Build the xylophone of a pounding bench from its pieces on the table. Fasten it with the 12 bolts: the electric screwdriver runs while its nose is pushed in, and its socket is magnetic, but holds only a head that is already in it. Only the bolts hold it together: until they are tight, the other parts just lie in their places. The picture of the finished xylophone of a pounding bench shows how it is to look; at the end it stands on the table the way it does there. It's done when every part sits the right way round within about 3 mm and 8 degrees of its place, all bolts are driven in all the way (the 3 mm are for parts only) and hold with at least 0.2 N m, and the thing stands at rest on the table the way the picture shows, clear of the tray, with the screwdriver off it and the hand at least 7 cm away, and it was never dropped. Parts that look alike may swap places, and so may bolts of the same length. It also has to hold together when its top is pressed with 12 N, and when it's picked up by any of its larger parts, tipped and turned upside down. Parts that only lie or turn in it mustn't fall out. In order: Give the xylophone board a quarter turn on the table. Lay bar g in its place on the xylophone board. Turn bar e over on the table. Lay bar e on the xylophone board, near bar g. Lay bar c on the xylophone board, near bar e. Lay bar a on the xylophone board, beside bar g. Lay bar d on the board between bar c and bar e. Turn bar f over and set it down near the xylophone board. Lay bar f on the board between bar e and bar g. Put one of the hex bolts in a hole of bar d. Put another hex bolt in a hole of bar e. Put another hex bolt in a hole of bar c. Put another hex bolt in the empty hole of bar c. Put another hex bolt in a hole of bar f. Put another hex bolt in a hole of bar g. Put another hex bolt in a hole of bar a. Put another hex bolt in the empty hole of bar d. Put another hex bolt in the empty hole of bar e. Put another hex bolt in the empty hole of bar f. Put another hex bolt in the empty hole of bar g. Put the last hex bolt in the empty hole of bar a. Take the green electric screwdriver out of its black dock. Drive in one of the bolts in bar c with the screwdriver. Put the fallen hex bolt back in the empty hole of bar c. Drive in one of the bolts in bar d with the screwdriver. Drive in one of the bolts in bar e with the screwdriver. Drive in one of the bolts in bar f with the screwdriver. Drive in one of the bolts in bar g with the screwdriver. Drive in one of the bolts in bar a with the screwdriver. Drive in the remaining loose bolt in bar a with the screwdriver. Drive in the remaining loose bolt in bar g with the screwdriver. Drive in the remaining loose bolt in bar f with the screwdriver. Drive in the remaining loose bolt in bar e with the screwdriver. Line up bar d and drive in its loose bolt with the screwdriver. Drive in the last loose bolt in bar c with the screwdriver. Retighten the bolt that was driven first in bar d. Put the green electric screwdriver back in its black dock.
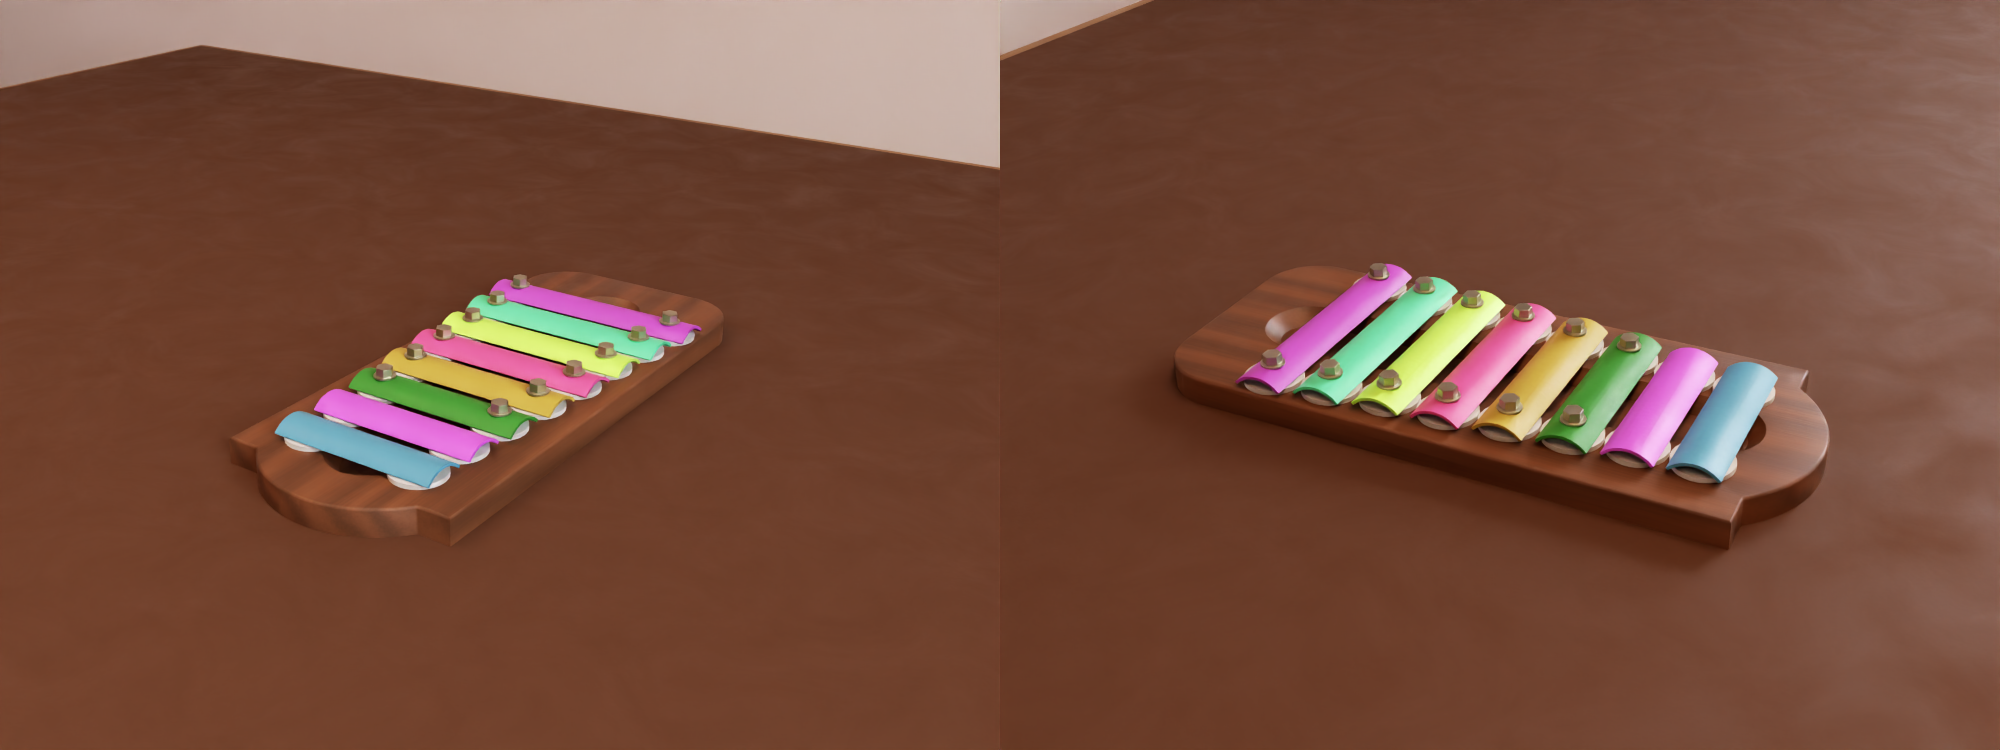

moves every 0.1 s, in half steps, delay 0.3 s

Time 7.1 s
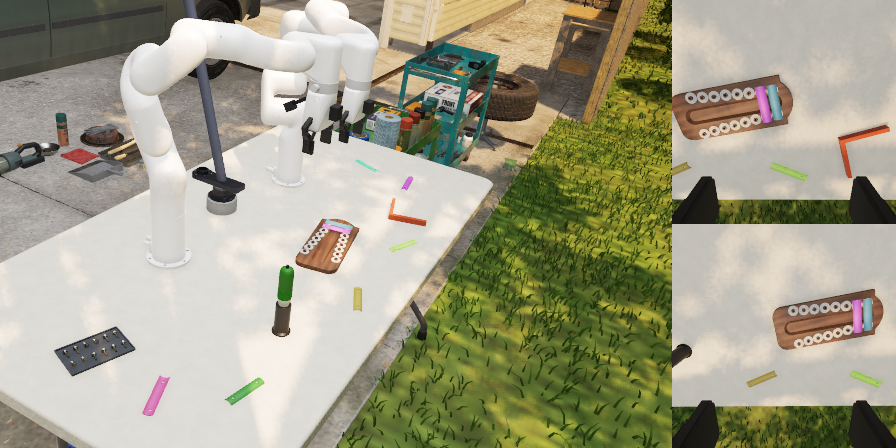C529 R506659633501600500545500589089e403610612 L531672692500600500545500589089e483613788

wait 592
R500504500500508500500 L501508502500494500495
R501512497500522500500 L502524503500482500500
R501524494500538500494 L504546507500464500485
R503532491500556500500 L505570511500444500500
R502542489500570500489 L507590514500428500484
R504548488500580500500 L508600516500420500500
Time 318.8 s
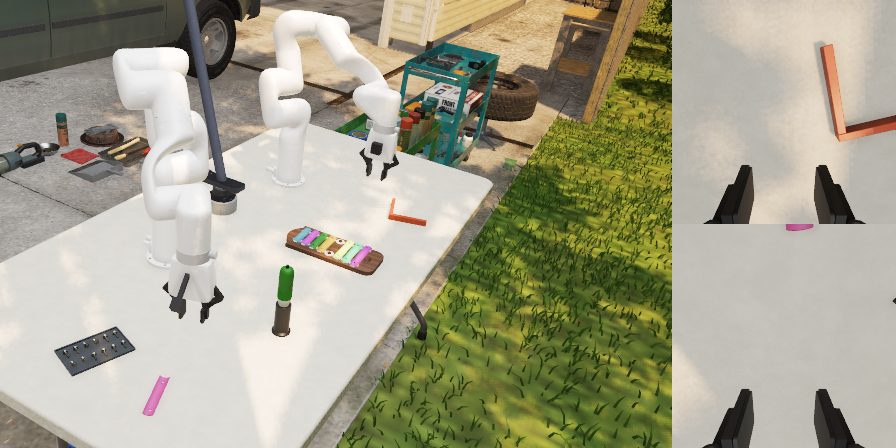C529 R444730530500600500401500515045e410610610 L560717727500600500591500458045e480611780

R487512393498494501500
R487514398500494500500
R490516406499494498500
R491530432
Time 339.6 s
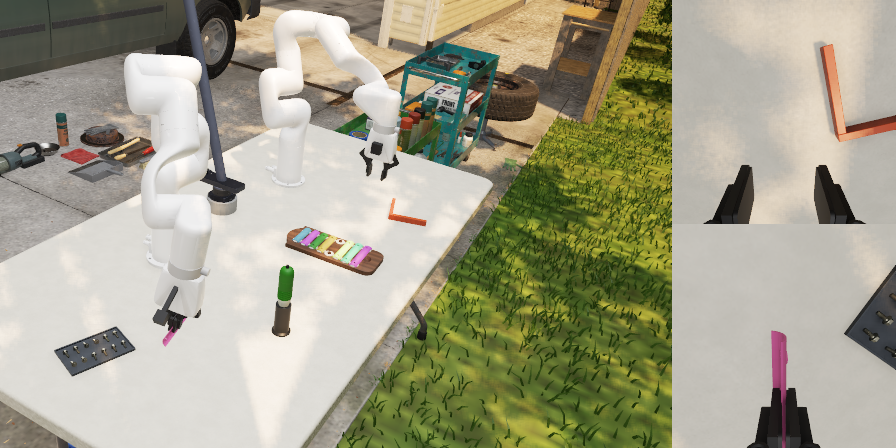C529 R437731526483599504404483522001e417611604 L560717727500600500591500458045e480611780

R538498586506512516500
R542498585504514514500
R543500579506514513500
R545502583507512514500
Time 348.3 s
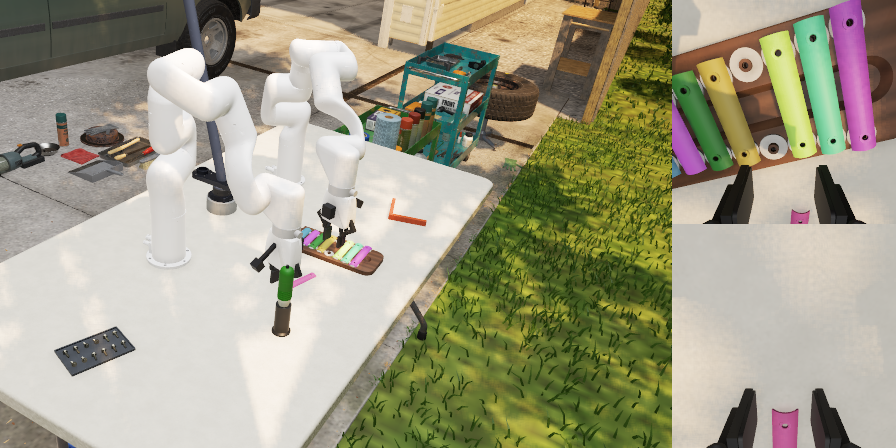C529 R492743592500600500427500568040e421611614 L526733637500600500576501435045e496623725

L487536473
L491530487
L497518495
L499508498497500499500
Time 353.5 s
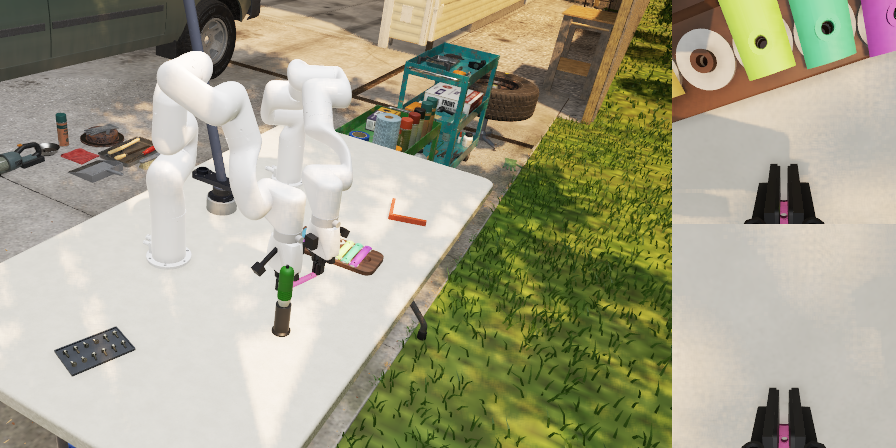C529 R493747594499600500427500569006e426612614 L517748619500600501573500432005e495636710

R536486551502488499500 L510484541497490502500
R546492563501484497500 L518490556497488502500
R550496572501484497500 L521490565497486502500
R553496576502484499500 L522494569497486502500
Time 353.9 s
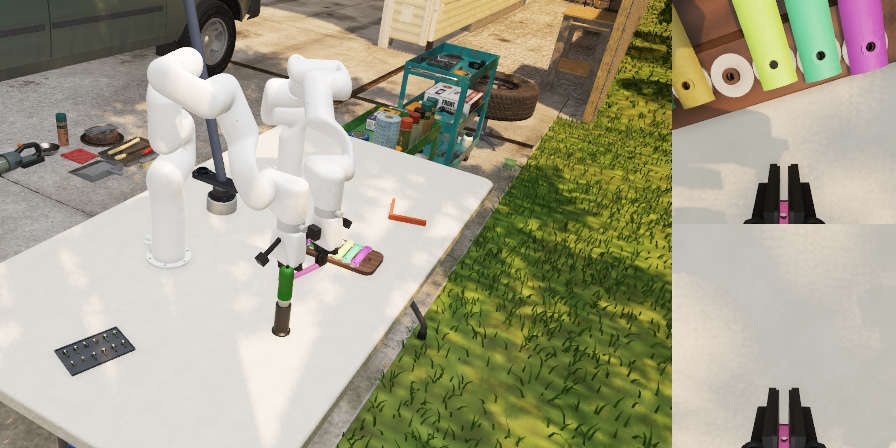C529 R495741597499600500426500567006e421611615 L519741623501600501575500434005e495632714

R554496577502482499500 L523494571498486501500
R554494574501482497500 L523494567498486501500
R554496577501484497500 L523494567498486501500
R555494579501484497500 L526494569497484499500
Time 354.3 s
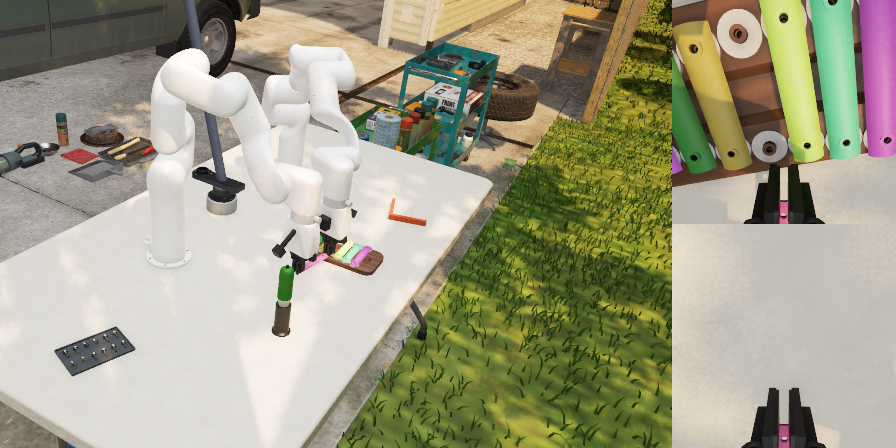C529 R504740609499600500420500560006e426612617 L525740638500600501581500442005e495624723

R550494572502484499500 L522494562497486499500
R548494569503484498500 L522494558498488501500
R539498556502488496500 L516496542498492501500
R529502548502492496500 L510500529498494501500
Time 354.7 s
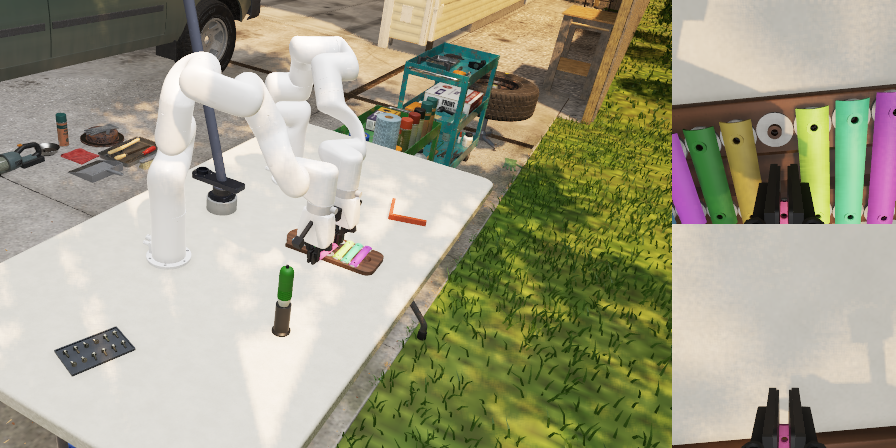C529 R514740623499600499414500551006e433614620 L531740653500600501587500451005e495619731

R520506534501494497500 L506506516497496499500
R514510522 L501510502497498499500
R507510514 L496510493
R505504511
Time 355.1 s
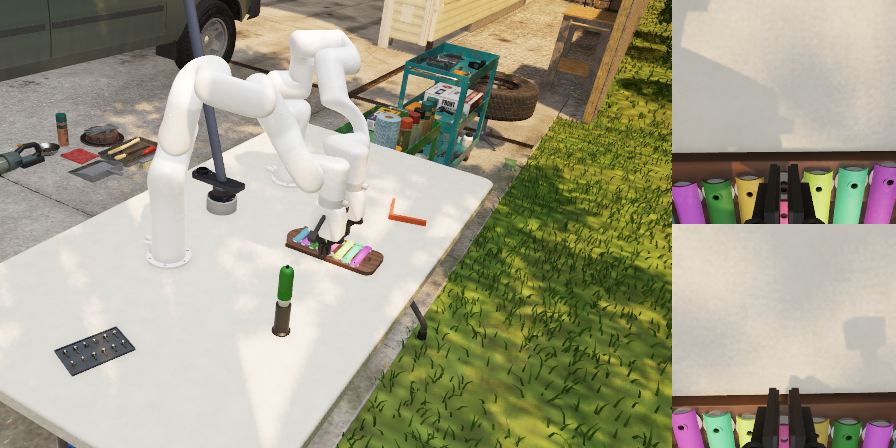C529 R521741633499600499410499543006e439616622 L536741665500600501591500457005e495616737

hold
hold
hold
hold
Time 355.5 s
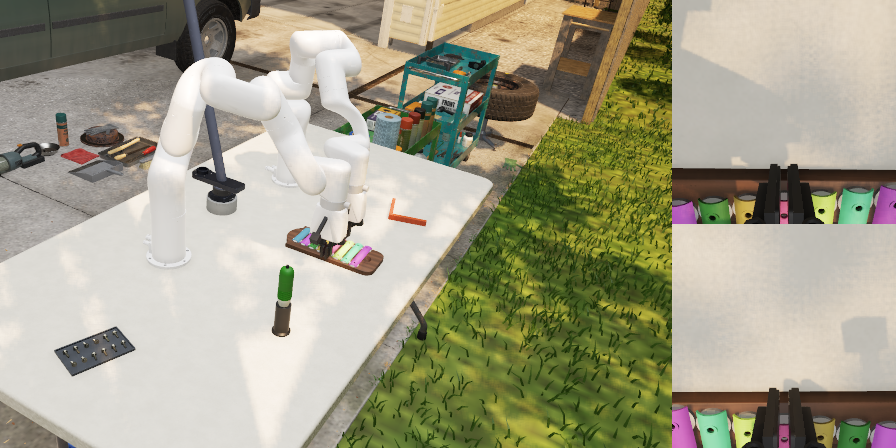C529 R522743635499600499409500542006e441617622 L536743667500600501591500459005e496617737

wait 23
L497496488
R504500509 L497498488
hold
R504500509 L495498489
hold
R505498511
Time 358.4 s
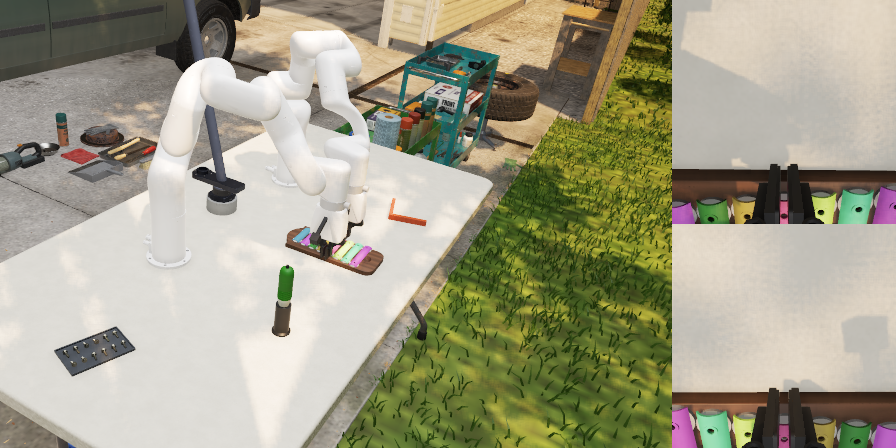C529 R522743635500600499409500542006e441617622 L536743666500600501591500459005e496617736

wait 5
R504498507 L497496492
R502498503 L498498494
R501498502 L499500498
R500498500 L500500500
R499500498 L502500503
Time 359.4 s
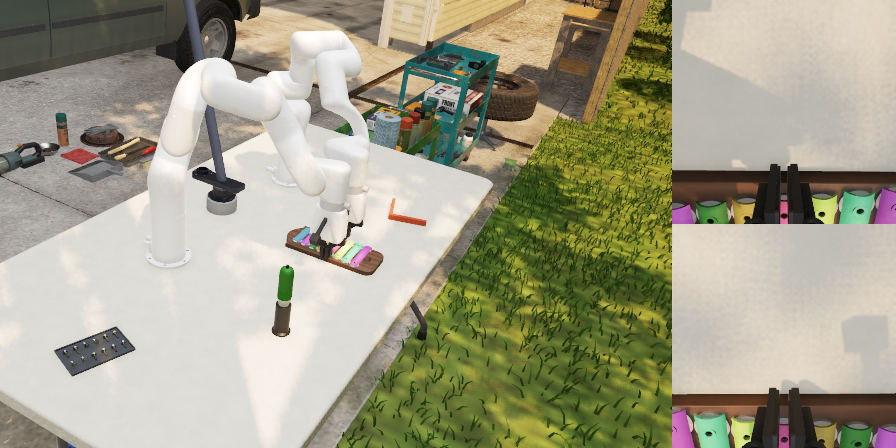C529 R522744635500600499409500542006e442617622 L536744667500600501591500459005e496617736

R498496494 L503496505
R497486492 L503486508500500500504
R498476494502500499509 L504474507500500500511
R497474492 L504472507
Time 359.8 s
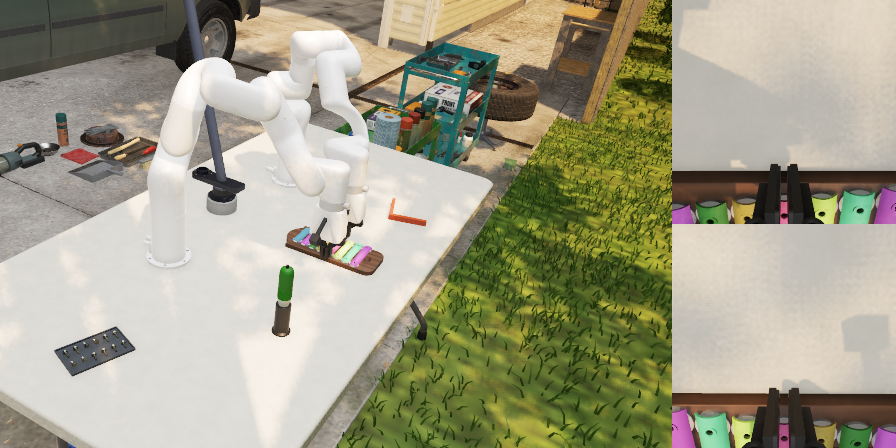C529 R522743634500600499409500542006e441617622 L536744667500600500591500458005e496617737

R495476489501500502523 L505476511500500500517
R494476487 L504478514
R496476486500500500519 L506476513500500500519
R494478487 L506476513
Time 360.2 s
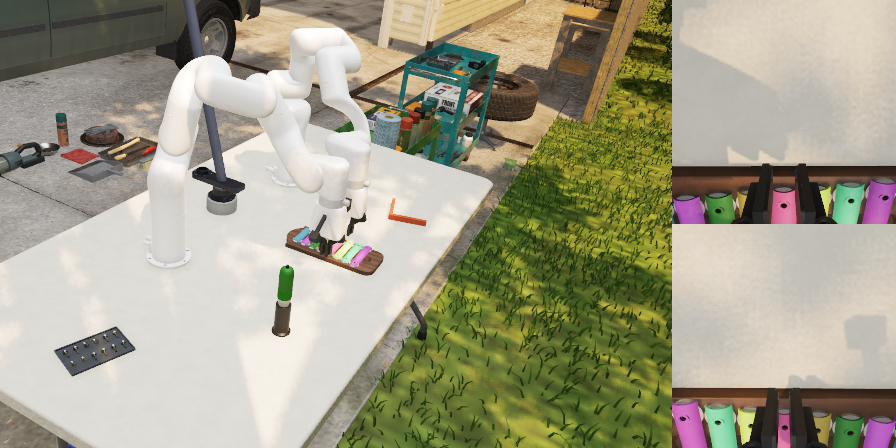C529 R521740633501600500409501542012e438615622 L537739668501600500591499458016e495615740

R493480486498500501509 L504480514501500502509
R493484490 L504486509
R498490494 L503490505
hold
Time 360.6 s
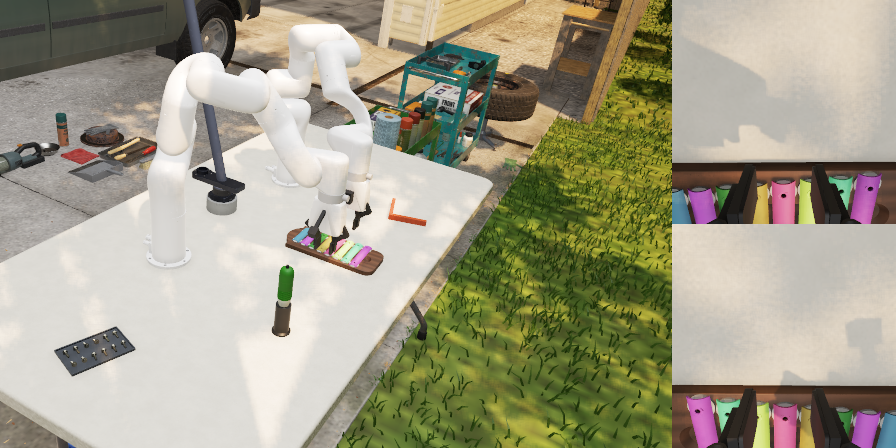C529 R520735630501600500409500542040e434614621 L538735671501600500591499458041e494613745

L501498502
hold
hold
hold
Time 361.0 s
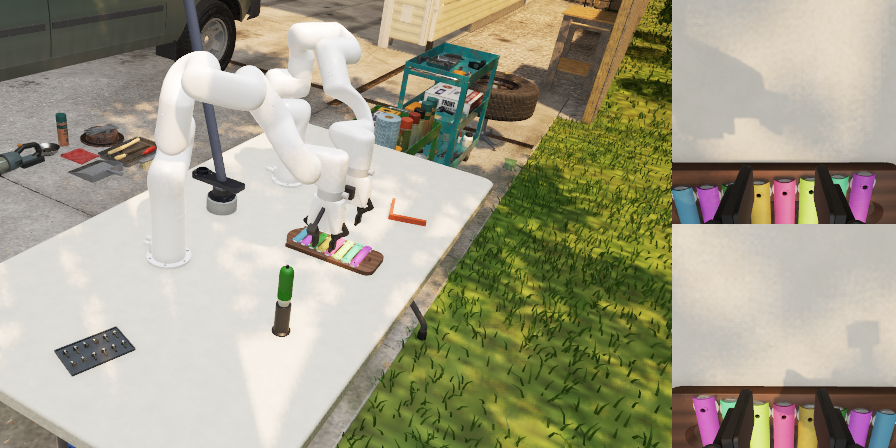C529 R519732629500600500409500542044e432613620 L539732672500600500591500458045e493613747

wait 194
R496500493 L502498506
R487500480502496499500 L505496518
R472500461502492499503 L513490537
R456502438502486499503 L519482557
R442504423502482499495 L523474571
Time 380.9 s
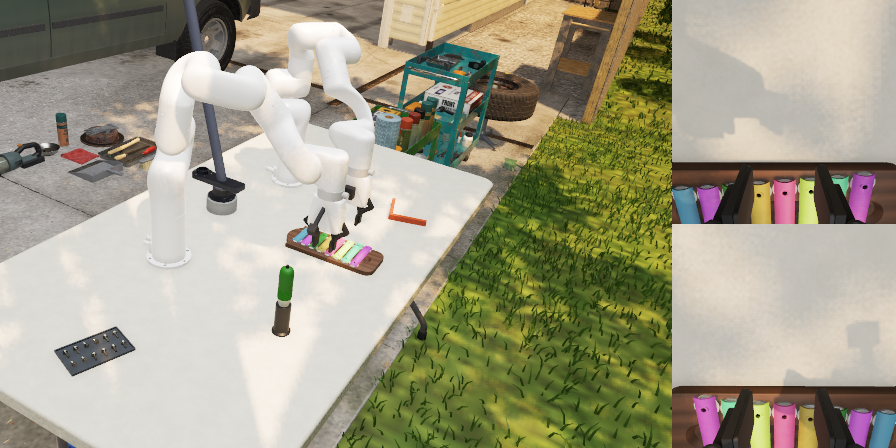C529 R519732629500600500409500541044e432613620 L539732672500600500591500458045e493613747

R437502412503482501500 L524474580
R433502410503480501490 L529472587500498500500
R434502407502480499500 L529474587
R433504410502478499500 L528474585
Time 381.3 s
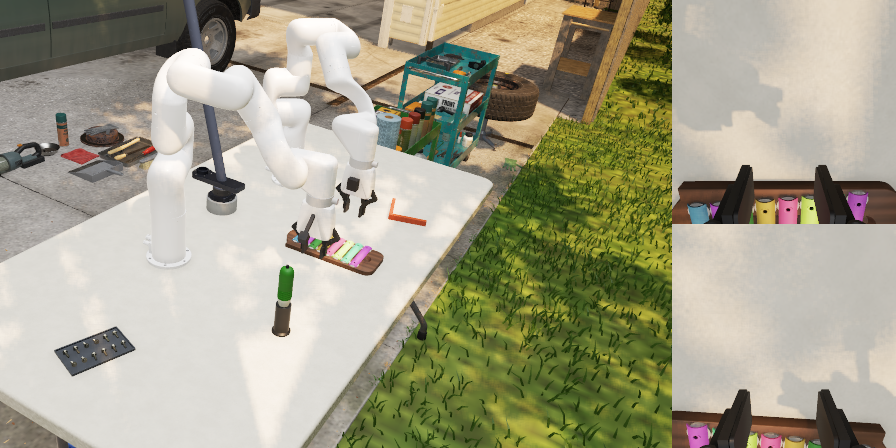C529 R511733617501600501406501533047e425611618 L542729683500600500591500458045e491611756

R434502412503478501500 L526474586
R431502411503478501496 L525474584
R430500412501476502500 L525474577
R428500416500476500500e461502492 L521478568
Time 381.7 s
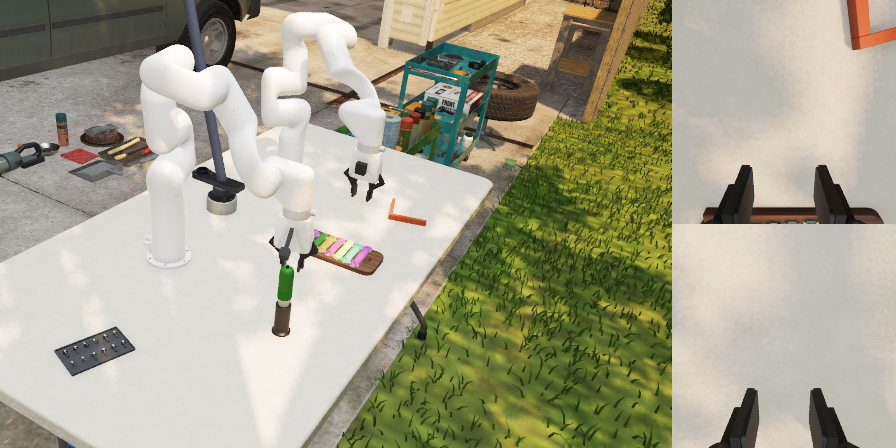C529 R497733598501600502402501518037e414610616 L548723701500600499591500458045e486610770

R427498419500474500497 L519484550
R420498416500472500495 L510492534
R423496419498470501500 L503496512
R417498418498470501500
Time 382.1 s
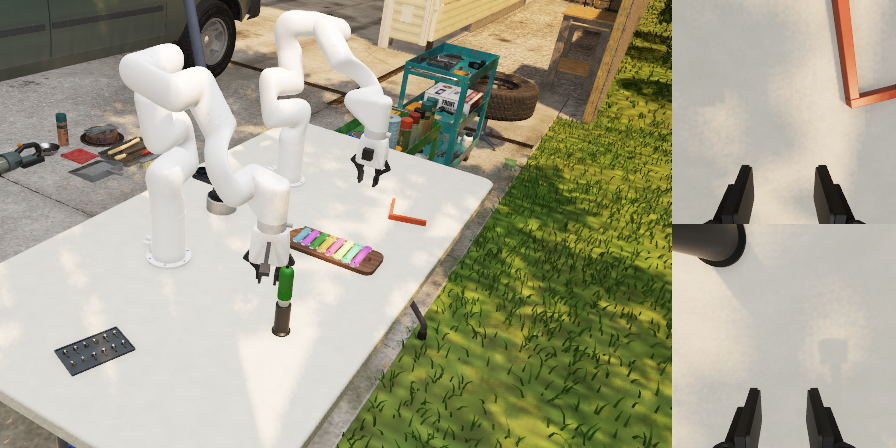C529 R482733579500600504400500501033e406610615 L553718718500600499591500459045e480611780

R419494422498466501500
R415494422498466501496 L500500500
R414494425496466501500
R414496428492466498500
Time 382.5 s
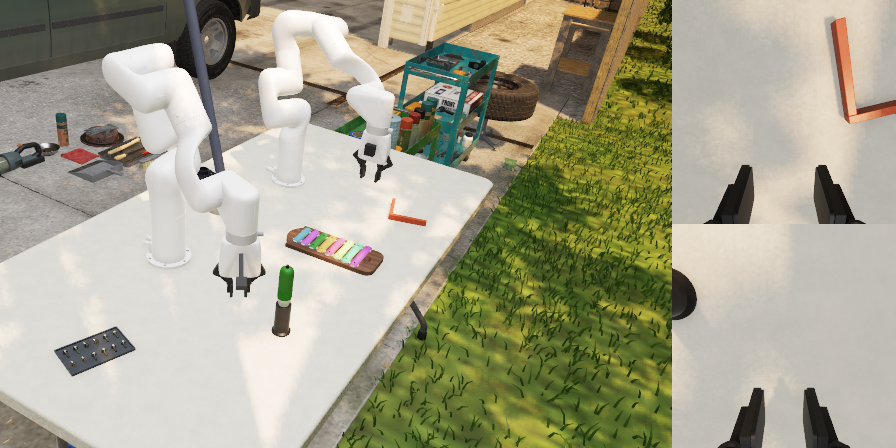C529 R465733562500600503402501480028e400611615 L555717722500600500591500459045e478612782

R414496428487466494497
R409498428481470489495e461508514
R411502434473474484500
R410504437465478476500
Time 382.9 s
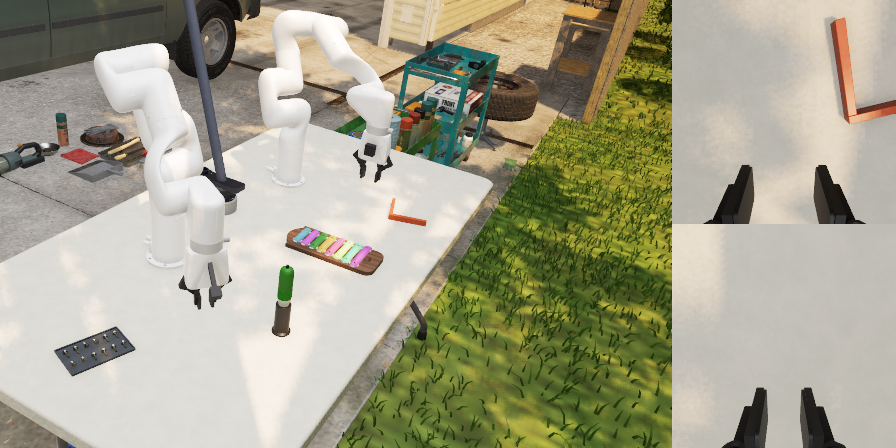C529 R447732546500600501410500456024e395611616 L555717722500600500591500459045e478612782

R412506443454482463500
R417506452447490456497
R426508460443496454507
R432512466443500454500
